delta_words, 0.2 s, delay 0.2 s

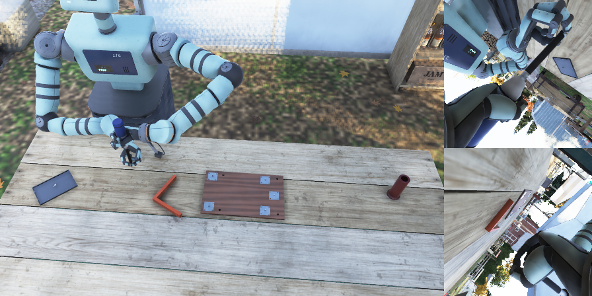R -344 1032 763, -1 16 -99, 100 -3 -1, 0, tips 15 35 90, 16 44 92, 5 37 58. L -380 877 741, -82 7 -57, 56 -11 -82, 0, tips 31 -55 86, 16 -30 60, 4 -28 60. Base. Camera 1905, 0 77 64, 100 0 0

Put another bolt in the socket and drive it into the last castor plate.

R right 5 up 7 away 2 tipnear 1 ccw 2 tipright 1t500501499i500498500m500500500 L right 0 tipaway 0t498492495i501493483m500491488
